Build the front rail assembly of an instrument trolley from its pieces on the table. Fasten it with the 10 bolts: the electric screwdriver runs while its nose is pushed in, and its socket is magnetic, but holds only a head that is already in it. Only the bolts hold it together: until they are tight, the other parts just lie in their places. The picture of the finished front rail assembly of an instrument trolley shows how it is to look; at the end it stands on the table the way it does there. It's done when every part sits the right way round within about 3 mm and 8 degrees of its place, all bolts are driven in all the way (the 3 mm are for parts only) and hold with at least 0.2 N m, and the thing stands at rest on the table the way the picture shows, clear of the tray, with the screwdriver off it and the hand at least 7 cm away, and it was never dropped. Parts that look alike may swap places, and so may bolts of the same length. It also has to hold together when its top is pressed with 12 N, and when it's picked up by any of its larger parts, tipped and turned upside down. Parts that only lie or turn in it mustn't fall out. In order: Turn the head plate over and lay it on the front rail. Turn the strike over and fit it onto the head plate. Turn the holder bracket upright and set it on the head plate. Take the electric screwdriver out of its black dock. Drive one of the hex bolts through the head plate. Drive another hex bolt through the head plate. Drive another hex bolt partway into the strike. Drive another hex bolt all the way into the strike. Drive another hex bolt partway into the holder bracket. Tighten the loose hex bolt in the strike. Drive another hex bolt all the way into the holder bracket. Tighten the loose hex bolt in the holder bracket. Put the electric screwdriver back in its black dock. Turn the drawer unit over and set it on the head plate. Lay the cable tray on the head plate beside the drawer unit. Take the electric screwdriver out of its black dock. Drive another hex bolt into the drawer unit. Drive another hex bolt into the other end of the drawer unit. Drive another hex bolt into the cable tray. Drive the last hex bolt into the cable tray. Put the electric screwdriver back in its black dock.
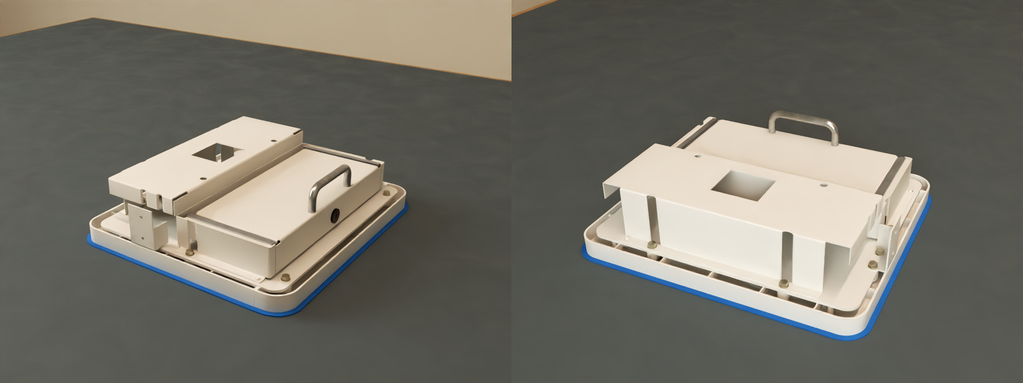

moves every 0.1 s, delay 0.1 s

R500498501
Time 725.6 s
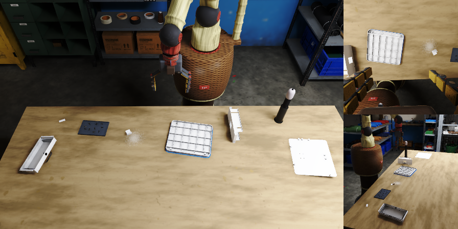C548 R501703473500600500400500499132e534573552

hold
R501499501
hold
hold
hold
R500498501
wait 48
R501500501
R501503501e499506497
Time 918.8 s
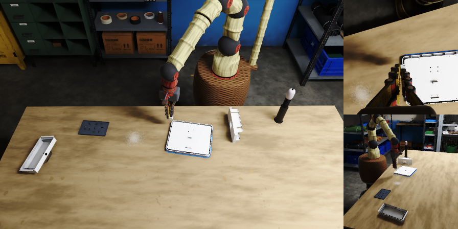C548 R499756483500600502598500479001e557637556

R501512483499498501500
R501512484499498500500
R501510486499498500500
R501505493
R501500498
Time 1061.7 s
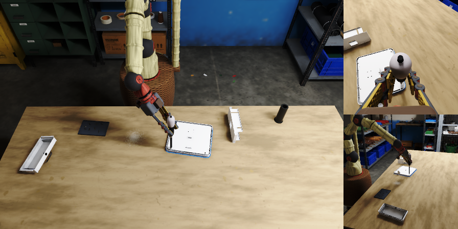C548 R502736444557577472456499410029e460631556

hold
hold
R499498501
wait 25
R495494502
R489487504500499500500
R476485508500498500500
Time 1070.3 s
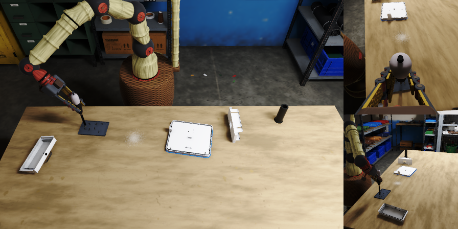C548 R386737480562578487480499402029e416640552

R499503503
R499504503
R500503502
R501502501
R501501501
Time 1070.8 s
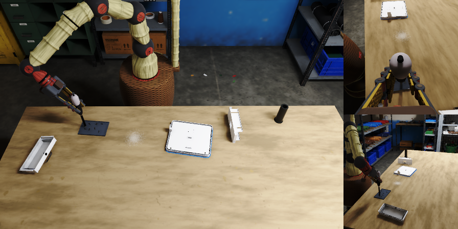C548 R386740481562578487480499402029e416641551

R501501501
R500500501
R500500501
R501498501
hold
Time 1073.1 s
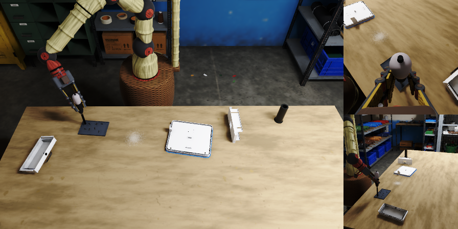C548 R386741484543580457431499428029e428633566

R497498507499514498500
R498498507499511499500
R499498504499506500500
hold
hold
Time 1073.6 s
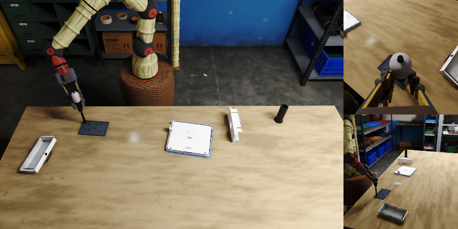C548 R384741487535578448418499443029e434631572

R501498501500500500500
hold
hold
hold
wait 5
R500498502500502500500
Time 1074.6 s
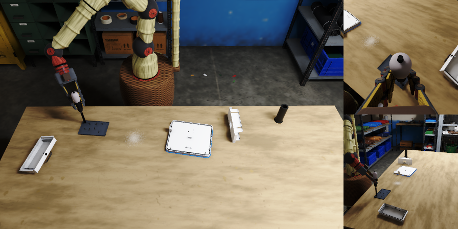C548 R384741487535578448418499443029e434631572

R499498503500504500500
R498498505500505500500
R498498505500505500500
R498498504500506501500
R499498504500505501500
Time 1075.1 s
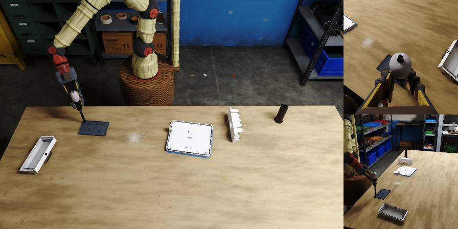C548 R383741488531578445414499449029e435631573

R500498503500503500500
hold
R500498501
hold
hold
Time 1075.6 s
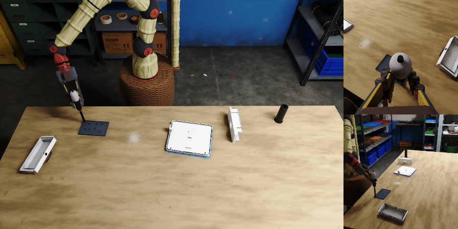C548 R383741489529578444412499453029e437630574

hold
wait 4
R502495500500500501500
R503491499501500502500
R508491493507499506500
R516496484513497510500
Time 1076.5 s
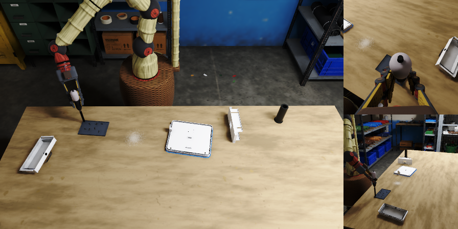C548 R383739488527579446412498453029e438630575

R524501475519495515500
R529506470524494518500
R530510468526493519500
R529515468526493519500
R526519471526493518500
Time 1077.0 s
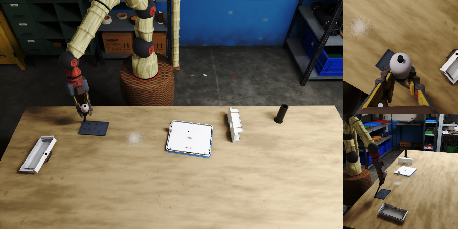C548 R396744474503599485419493442029e443627565

R523522475526493517500
R519521481522494513500
R515517488517496509500
R509510495510498505500
hold
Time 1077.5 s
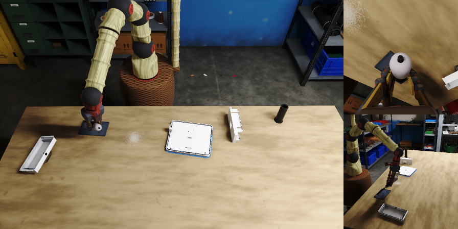C548 R406755463476594525426499432029e445638534

hold
R500497501499499500500
hold
hold
hold
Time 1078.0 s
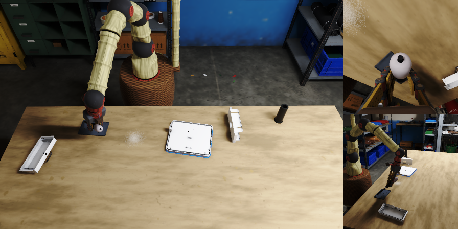C548 R406755463476594524427499432029e446638534

hold
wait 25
R500498501
R499500503
R498501504
R498502505
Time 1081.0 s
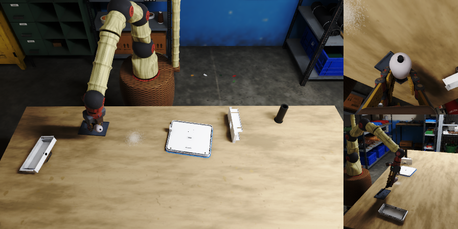C548 R406756463476594524427499432029e445638534

R498502505
R498502504
R498501503
R498500503
R499500503
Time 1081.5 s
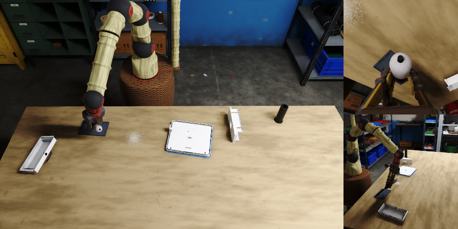C548 R404758465476594524427499432029e445638534

R499500502
R500501501
R500501501
R500501501
R500498501500500500500
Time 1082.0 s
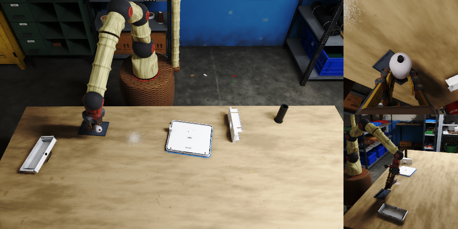C548 R404759465476594525427499432029e445639534

R501497501
hold
hold
hold
hold
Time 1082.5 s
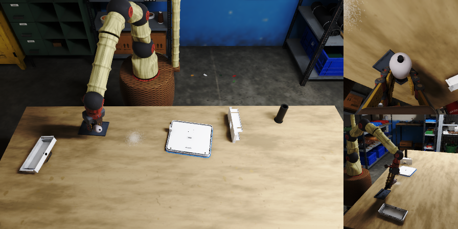C548 R404759465476594525427499432029e445639534

hold
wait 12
R500498501
R499498502
R499498503
R500498504
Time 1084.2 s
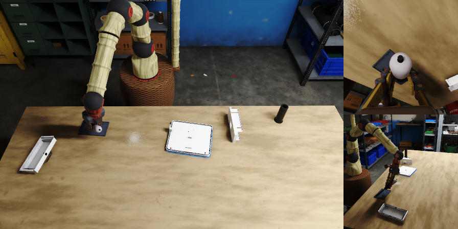C548 R404759465476594525427499432029e445639534

R501498504
R501498504
hold
R499498500
R498498499
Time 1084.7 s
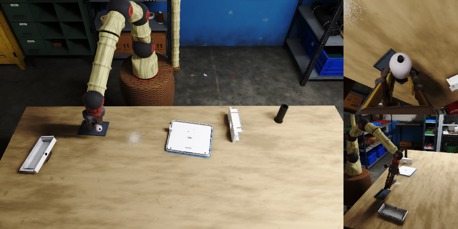C548 R404759466476594525427499432029e445638535

R497498499
R497498499499500500500
R498498499
R498498499
R499498500
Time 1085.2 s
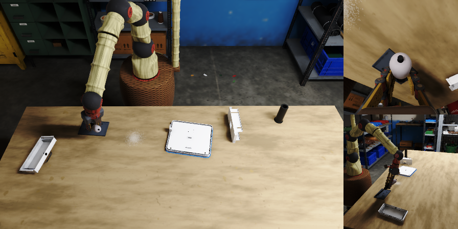C548 R403759466477594526426500433029e444639533

R501498501
R502498503
R502498503
R502498503
R502498502
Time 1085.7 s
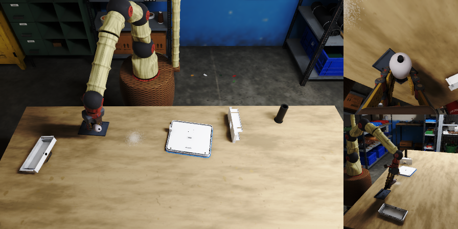C548 R403759466476594525427499432029e444638534

hold
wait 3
R501498501
R502497499
R504496498
R504494497
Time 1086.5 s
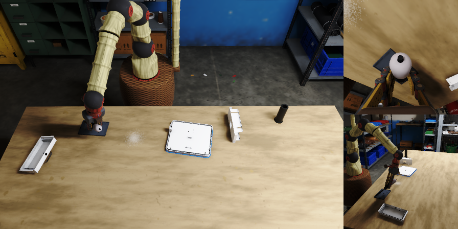C548 R404759466476594525427499432029e445638535

R505493496
R505492495
R504493496
hold
hold
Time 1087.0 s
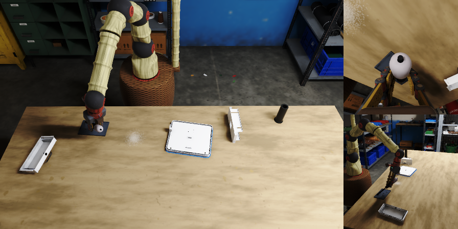C548 R406756464476594525427499432029e446638534

hold
hold
hold
hold
hold
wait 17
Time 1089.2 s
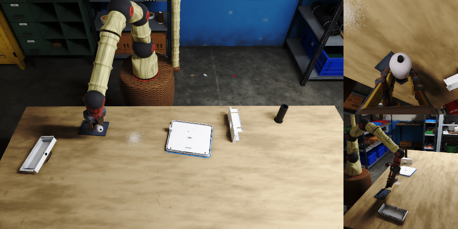C548 R406756464476594524427499432029e446638534

hold
hold
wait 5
R502496501
R506489500501499499500
R514483499501497497500
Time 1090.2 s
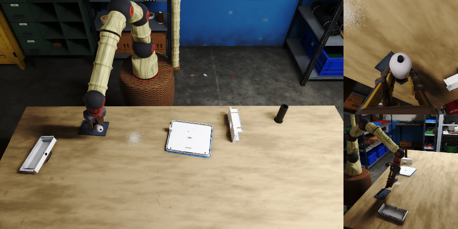C548 R406756464476594524427499432029e446638534

R529483495502493493500
R543486493503489489500
R550488492504487487500
R552488492504487486500
R552487493503486486500
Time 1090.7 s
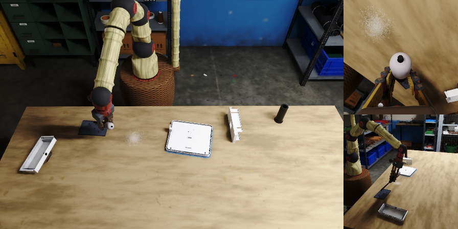C548 R423749461485595526439512422029e450636535

R551485494502486486500
R550485494501487486500
R549487493501487485500
R549487494501486485500
R548486495500486485500
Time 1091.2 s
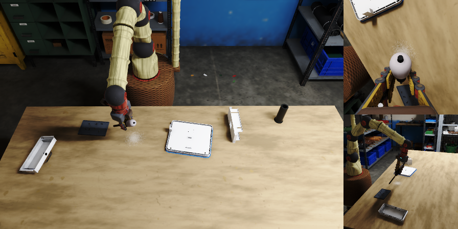C548 R450743457502596528465527410029e456635533

R546485495499487486500
R544485495499487486500
R543486494498486485500
R542487493498487485500
R541486494498487485500
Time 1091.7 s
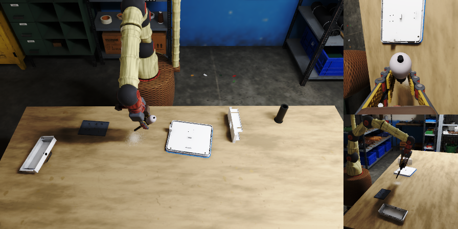C548 R475737454519593531497532405029e461635531

R540486494497487485500
R539486494496487485500
R538488495496488485500
R538489494495488485500
R537490494495488485500
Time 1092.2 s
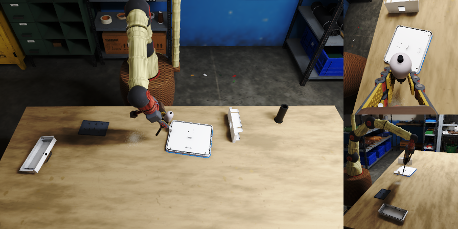C548 R496731451535588532527524407029e465637528

R536491494495488485500
R534492493494489485500
R531496494494490486500
R527500495494491488500
R516509497496494492500
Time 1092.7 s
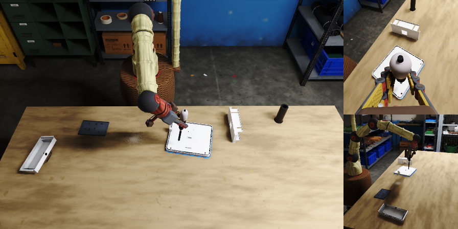C548 R516728447550580534550505414029e468640523

R506515499
R500511501
hold
hold
hold
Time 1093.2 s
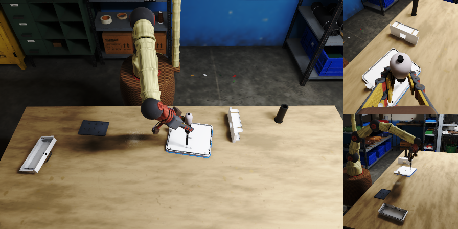C548 R520733446553577534555499416029e469643521

hold
hold
hold
hold
hold
hold
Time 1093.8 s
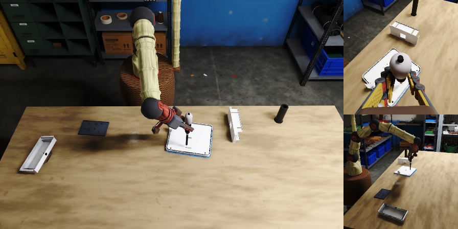C548 R520733446553578534555499416029e469643521

hold
hold
hold
hold
hold
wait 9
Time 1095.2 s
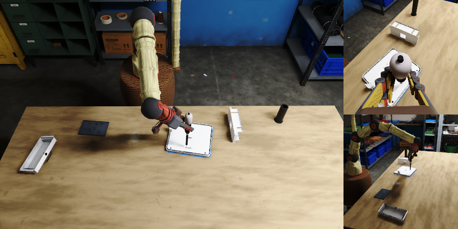C548 R520733446553578534555499416029e469643521

hold
hold
hold
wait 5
R499500501
R499502502
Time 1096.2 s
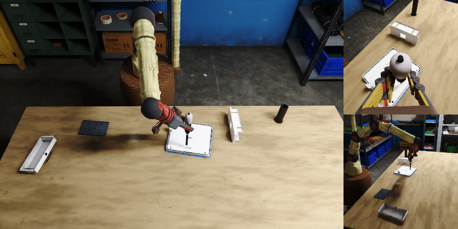C548 R520733446553578534555499416029e469643521

R500504502
R500503502
R499502502
hold
hold
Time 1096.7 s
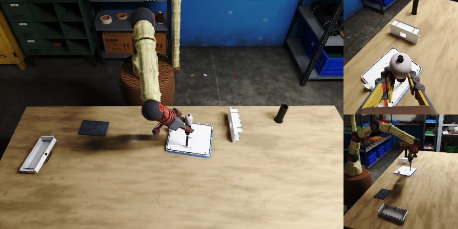C548 R521736447553578534555499416029e470643521

hold
hold
R499497501
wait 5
R499499501
R499500502
R499501502
R498500502
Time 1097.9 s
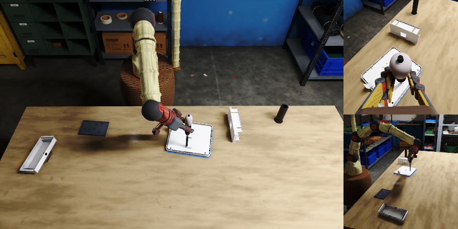C548 R521737447553578534555499416029e470643521

R498500501
R498500501
R499500501
R499498501
hold
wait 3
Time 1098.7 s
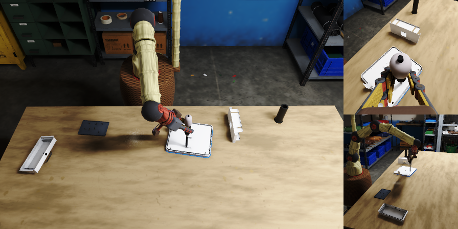C548 R520738447553578534555499416029e470644520

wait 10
R499498500
R499498499
R499498498
hold
R499498502
R499499504
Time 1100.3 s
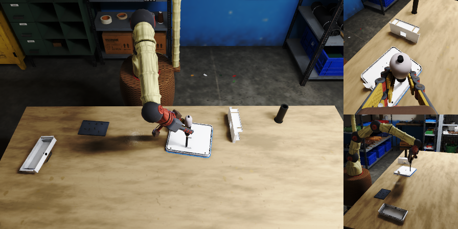C548 R520738446553577535555500417029e470645519

R500499504
R501498502
R500498500
R497498500
R495498500
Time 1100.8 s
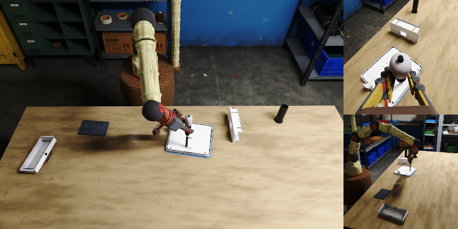C548 R521738447553578534555499416029e470644520

hold
hold
hold
hold
hold
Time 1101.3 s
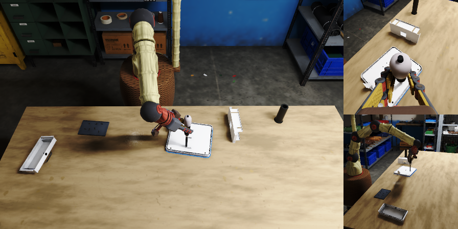C548 R520738447554577534555498416029e469644520

hold
hold
hold
hold
R499499501
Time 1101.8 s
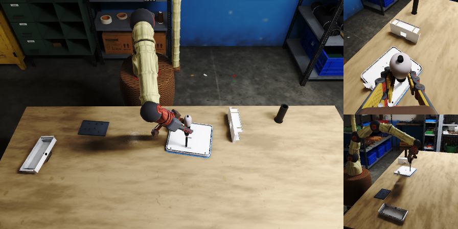C548 R520738447554577534555499416029e469644520

R500500501
R500501501
R500502501
R500502501
R500502501
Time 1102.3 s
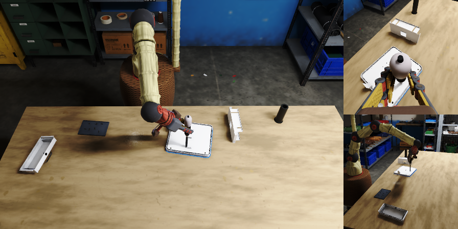C548 R520738447554577534555499416029e469644520

R499502501
R499502501
R499503501
hold
hold
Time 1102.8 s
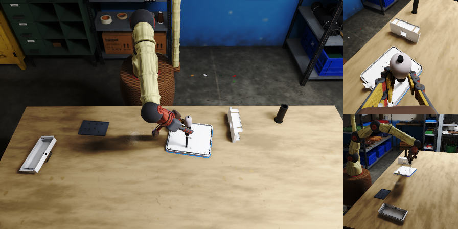C548 R520739447554577534555499416029e469645519

hold
R499503502
hold
hold
hold
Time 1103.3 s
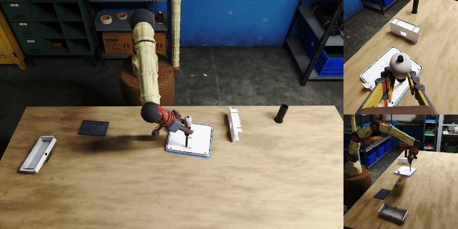C548 R520739447554577534555499416029e469645519

hold
hold
hold
hold
R499499501
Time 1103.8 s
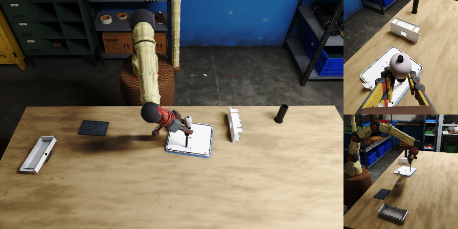C548 R520739447554577534555499416029e469645519

R499496501
R499494501
R499492501
R499489501
R499487502
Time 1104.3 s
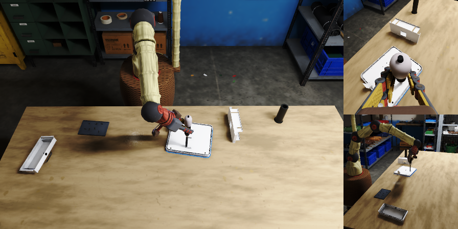C548 R520738447553577534555499416029e469644520

R499491502
hold
hold
hold
hold
